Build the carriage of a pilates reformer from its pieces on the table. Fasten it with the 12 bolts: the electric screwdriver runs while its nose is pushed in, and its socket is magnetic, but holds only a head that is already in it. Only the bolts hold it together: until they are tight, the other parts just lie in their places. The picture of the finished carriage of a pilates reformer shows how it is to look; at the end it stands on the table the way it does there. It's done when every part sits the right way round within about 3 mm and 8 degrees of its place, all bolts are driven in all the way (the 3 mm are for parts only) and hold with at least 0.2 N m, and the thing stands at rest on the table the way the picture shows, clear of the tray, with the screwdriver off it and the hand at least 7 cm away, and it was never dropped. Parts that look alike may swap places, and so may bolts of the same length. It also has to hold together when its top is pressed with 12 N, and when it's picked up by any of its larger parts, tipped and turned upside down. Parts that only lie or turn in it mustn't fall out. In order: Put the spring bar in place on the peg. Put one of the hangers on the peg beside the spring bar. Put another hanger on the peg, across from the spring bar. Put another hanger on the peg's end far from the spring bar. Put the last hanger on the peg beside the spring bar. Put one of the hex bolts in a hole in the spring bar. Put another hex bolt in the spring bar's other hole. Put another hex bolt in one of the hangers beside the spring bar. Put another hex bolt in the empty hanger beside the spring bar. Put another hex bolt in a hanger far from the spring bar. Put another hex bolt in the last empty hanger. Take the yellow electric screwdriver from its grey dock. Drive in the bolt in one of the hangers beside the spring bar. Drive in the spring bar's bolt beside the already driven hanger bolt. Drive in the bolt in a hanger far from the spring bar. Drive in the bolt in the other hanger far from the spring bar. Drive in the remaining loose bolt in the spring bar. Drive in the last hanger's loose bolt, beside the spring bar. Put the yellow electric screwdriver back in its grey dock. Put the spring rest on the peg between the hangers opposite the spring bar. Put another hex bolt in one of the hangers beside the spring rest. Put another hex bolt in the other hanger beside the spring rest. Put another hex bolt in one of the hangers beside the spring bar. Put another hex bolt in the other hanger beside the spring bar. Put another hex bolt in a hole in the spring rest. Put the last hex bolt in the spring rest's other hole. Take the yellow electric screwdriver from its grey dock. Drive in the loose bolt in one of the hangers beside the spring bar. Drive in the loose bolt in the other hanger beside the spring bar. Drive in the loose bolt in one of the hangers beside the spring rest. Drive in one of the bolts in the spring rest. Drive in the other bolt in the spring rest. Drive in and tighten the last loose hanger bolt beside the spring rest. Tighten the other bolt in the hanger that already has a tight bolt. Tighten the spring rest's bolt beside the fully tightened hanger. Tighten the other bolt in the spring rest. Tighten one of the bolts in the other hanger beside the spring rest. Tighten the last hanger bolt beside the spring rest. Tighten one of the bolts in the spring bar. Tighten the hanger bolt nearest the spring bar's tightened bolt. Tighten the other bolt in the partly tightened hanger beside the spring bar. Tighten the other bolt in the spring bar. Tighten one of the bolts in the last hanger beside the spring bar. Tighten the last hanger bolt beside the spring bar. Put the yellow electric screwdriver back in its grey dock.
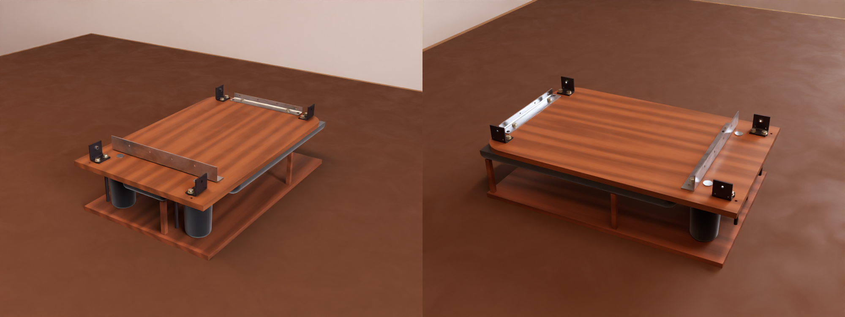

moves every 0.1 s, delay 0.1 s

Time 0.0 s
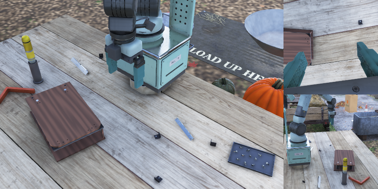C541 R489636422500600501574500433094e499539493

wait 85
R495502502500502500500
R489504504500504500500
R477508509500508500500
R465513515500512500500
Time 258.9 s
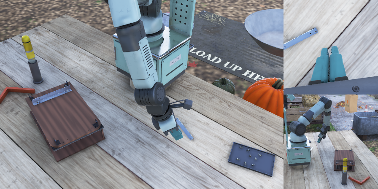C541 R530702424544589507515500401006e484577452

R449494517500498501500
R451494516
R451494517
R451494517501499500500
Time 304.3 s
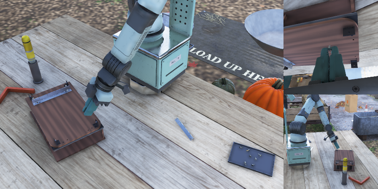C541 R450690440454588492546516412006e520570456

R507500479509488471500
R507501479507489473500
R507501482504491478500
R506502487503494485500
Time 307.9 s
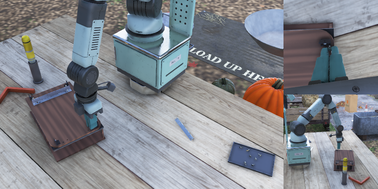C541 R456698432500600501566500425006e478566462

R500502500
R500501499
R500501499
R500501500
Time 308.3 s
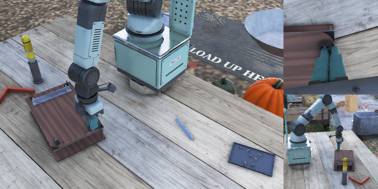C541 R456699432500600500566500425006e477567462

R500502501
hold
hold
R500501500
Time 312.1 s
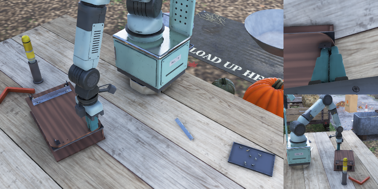C541 R456700432500600500566500425006e477568461

R501501500
hold
hold
hold
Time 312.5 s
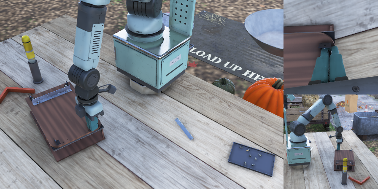C541 R456700432500600501566500425006e477568461

R500501500
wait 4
Re495500502
hold
hold
hold
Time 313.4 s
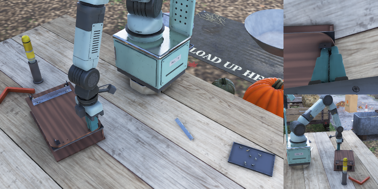C541 R456700432500600501566500425006e476568461

R500501500500500500515
R500501500500500500510
hold
hold
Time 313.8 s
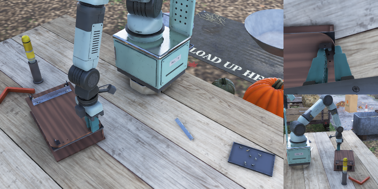C541 R456701432500600501566500425016e475568461

R500499500
R499498499
R498496499
R496492497
R495489495
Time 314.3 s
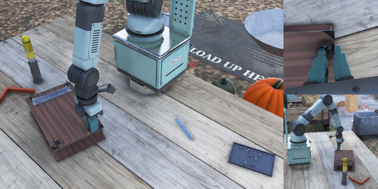C541 R456700432500600501566500425016e476567462

R495490495
R496492496
R498495498
R499498499
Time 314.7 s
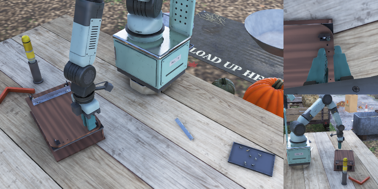C541 R454696430500600501566500425016e476565463

hold
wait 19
R500499500
R501496500
R507493499500499500500
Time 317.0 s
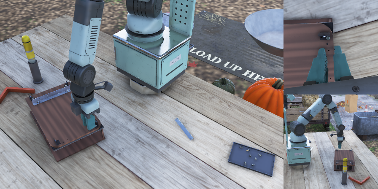C541 R454695430500600501566500425016e476565463

R518491496500496500500
R530492493500494500500
R541495491500492500500
R550499489500490500497
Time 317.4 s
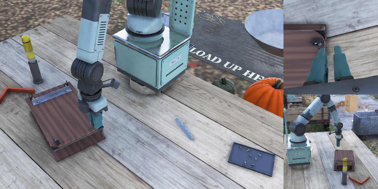C541 R462692428500600500570500429016e481563464

R555502489500489500507
R555503489500489500500
R555505490500489500500
R554505489500489499500
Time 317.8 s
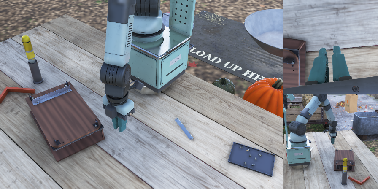C541 R484693424500600501580501440013e494562461

R554506488500489499500
R553506488500490500500
R553508489500490500500
R554508489500489500500
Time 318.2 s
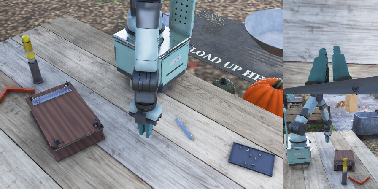C541 R506695419500600501588501453013e507564458

R553509489500489500500
R552508489500490500500
R551509489500490500500
R552508488500489499500
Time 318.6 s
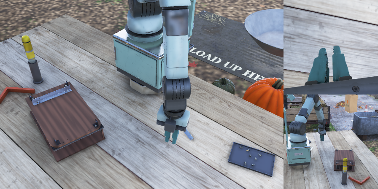C541 R528699415499600501594501467013e521569456

R551508489500489499500
R553509490500490500500
R552510491500490500500
R554512491500489500500
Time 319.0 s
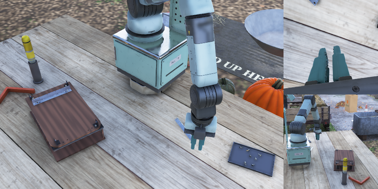C541 R549702411499600501598501481013e533576455

R553512490499489500500
R552513490499490500500
R552513490500490499500
R549513491500490499500
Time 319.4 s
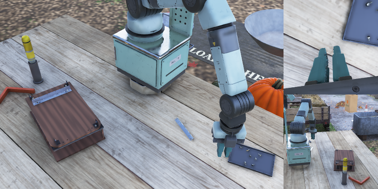C541 R571708406499600501600501496013e545586455

R546513491500490500500
R538513492499492500500
R525511494499495500500
R512506496
